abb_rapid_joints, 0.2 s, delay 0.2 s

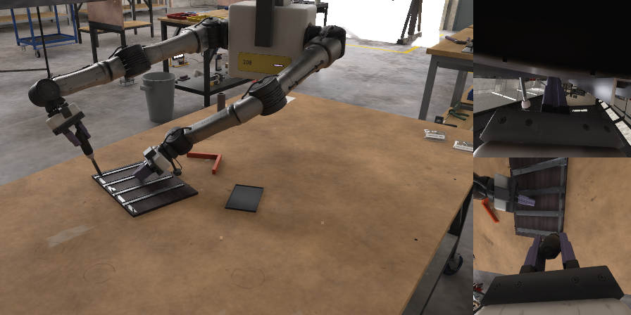R joints 77 28 -59 13 92 -102 -82, 658 -415 166, -14 53 -84, 89 -30 -34, 27. L joints 72 -16 -118 52 24 -24 -100, 583 -263 32, 57 -58 -59, 72 70 1, 0. Torso joints 314. Base. Camera 1660 472 705, -85 -31 -43, -35 94 2
T_ROB_R: MoveAbsJ [77.4,28.0,-59.0,13.3,91.6,-102.3,-81.5], vmax, fine, tool0;
T_ROB_R: g_MoveTo 27.0;
T_ROB_L: MoveAbsJ [71.8,-16.3,-118.4,52.3,24.3,-24.2,-100.0], vmax, fine, tool0;
T_ROB_L: g_MoveTo 0.0;
Set_torso [313.9];
Set_base [0.0,0.0,0.0];

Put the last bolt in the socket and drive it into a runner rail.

T_ROB_R: MoveAbsJ [78.4,26.8,-59.5,10.0,91.7,-102.4,-83.1], vmax, fine, tool0;
T_ROB_R: g_MoveTo 0.0;
T_ROB_L: MoveAbsJ [70.8,-16.5,-119.4,51.8,25.0,-24.2,-100.3], vmax, fine, tool0;
Set_torso [311.8];
Set_base [-0.1,-0.1,0.0];
